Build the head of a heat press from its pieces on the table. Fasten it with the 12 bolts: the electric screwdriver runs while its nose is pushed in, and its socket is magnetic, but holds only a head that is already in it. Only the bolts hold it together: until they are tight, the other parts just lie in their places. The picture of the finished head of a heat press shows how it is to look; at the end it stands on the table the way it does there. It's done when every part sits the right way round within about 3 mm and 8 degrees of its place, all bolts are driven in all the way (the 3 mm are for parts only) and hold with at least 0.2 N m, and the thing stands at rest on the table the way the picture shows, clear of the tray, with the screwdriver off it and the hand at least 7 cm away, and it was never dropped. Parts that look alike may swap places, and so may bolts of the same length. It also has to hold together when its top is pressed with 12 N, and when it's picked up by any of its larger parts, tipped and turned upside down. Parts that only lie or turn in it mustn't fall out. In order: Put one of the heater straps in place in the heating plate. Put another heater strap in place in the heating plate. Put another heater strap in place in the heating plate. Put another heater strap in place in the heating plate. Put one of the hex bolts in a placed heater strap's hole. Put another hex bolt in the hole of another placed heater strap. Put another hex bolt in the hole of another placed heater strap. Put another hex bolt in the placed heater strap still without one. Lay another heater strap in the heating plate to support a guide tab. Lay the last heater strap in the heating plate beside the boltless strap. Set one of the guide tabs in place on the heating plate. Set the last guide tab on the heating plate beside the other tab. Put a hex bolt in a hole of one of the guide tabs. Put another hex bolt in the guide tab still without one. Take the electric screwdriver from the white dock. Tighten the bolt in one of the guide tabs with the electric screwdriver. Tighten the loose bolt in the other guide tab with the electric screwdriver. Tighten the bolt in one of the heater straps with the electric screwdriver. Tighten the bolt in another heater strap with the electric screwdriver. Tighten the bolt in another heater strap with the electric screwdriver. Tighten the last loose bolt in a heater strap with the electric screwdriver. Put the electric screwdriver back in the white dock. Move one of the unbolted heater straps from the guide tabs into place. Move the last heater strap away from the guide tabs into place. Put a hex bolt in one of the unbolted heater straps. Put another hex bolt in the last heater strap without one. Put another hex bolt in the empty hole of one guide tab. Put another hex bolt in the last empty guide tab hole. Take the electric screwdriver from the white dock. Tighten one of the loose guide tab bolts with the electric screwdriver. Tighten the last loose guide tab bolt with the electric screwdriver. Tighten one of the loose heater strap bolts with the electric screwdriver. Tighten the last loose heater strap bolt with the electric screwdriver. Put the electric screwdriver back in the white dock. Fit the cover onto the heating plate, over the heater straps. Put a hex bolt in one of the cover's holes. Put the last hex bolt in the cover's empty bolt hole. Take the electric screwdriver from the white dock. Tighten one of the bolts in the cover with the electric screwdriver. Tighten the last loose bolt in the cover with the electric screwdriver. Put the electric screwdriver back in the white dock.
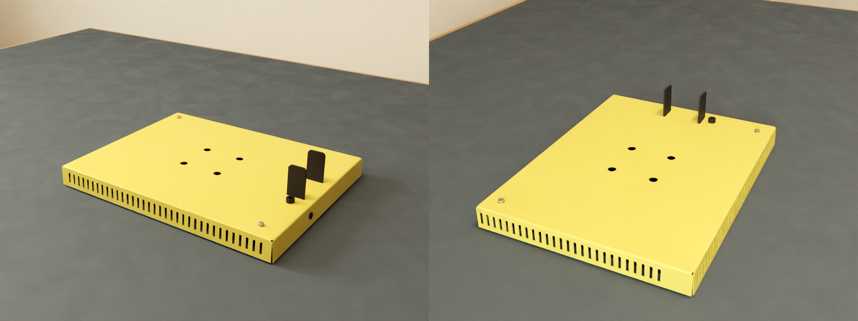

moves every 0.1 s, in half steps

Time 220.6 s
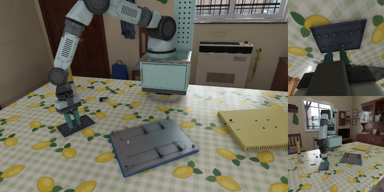C528 R421623426511599489571500570025e454499458

R500502500500498500500
R503506501500496500500
R503510501500494500500
R504512500500494500500
R504512498
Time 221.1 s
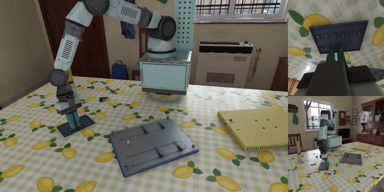C528 R421625426512599489568500573013e454500458

R504512498500498500500
R502510499500498500500
R500508500
R499506498
R499506498
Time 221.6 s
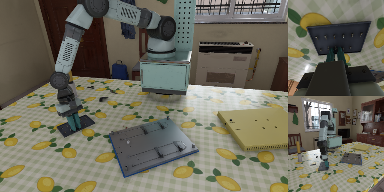C528 R421627426512599489567500574013e453502458

hold
R500502500500500500487
hold
hold
hold
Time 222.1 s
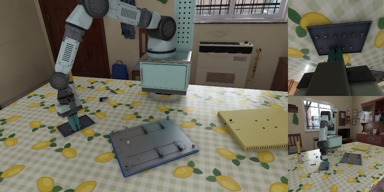C528 R421628426512599489567500574006e453502458

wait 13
R501500502
R500498500
R500494500
R502488499
R512480497500498500500
R526470491500496500500
R549462483503492501500
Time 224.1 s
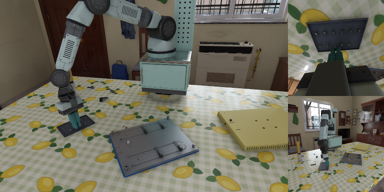C528 R424624425512599489566500575006e455498458

R572456475503488501500
R591454473503486503500
R606454473503484503500
R610462477503482503500
R614468485503480503500
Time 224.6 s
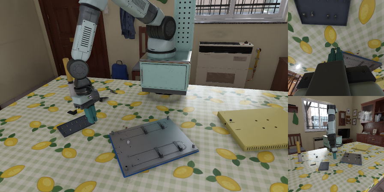C528 R447613418510599493556500583006e471484451

R610476493503482503500e562458486
R609482495503482501500
R608486498498482496500
R609490504496482491500
R608492511489482476500
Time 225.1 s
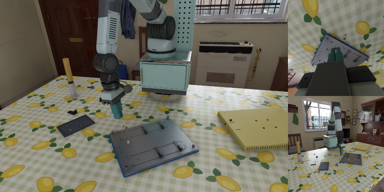C528 R472608417511599495544499590006e484475450

R612492516484482463500
R607490520478482451500
R607492525477482442500
R602492529478484435500
R599496531481484432500
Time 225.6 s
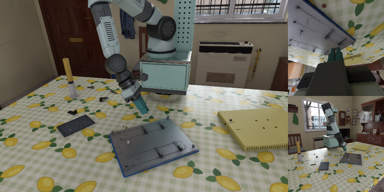C528 R503606423552584484527501596006e459484466

R593502538483482431500
R587508543485482432500e406652550
R574516544490482439500
R562522542494484446500
R541526534498488461500
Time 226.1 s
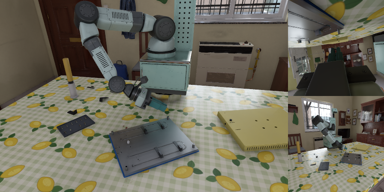C528 R524609433590542488512501599006e438519476

R528528523499492474500
R514526511
R504522505
R500514500500500500500
R499508498
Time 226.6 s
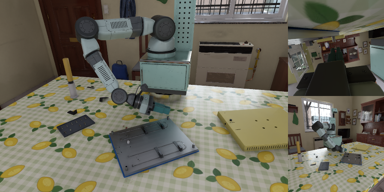C528 R527614436595531492509500600006e437531476

hold
hold
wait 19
R500502500
R503504501
R503508501
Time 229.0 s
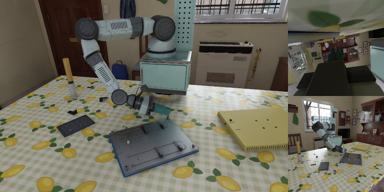C528 R528615436595531492509500600006e437532476

R503512501
R502512499
R502510499
R500510500
R500508500
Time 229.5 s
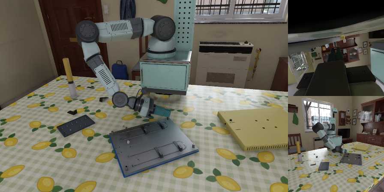C528 R528618436595531492509500600006e438534475

R500506500
hold
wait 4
R500500500500500500514
R500500500500500500507
hold
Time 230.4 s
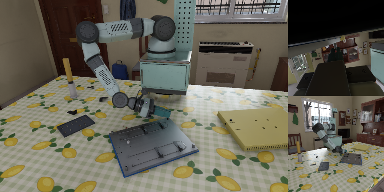C528 R528619436595531492509500600011e438535475

hold
hold
hold
hold
hold
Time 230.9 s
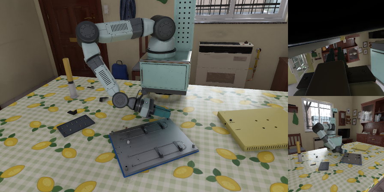C528 R528619436595531492509500600013e438535475

hold
hold
hold
hold
hold
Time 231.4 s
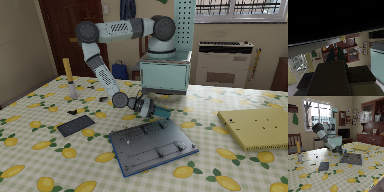C528 R528619436595531492509500600013e438535475

hold
hold
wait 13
R500498500
R500494500
R500490500
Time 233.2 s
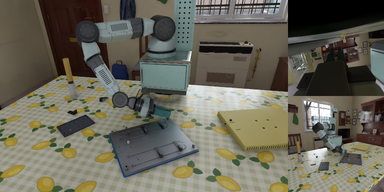C528 R528618436595531492509500600013e438534475

R500488500e497492508
R500488500507502506500
R499490503515506515504
R499492503528512529500
R499498503538518542500
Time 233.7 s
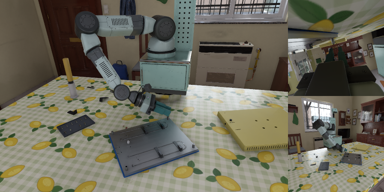C528 R528615437589545491516488598017e439525473

R499504503548528555497
R497506503552536562500
R493506505549542566500
R492504506545548567500
R492502506537554569500
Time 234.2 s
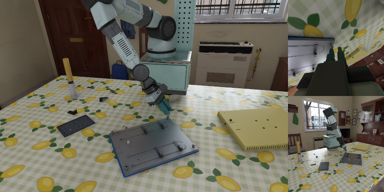C528 R527617438554584495555469578014e459496454

R492500506530556568500
R492500506521552563500e628448434
R491500504515544553500
R495502502509534540500
R496506502505522526500
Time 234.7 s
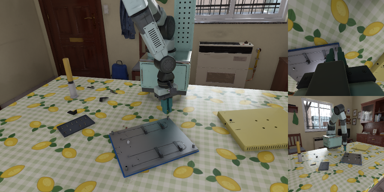C528 R525617439504600500592496540014e488484439

R498508501
R500508500500502504500
hold
R502502499500500500500
hold
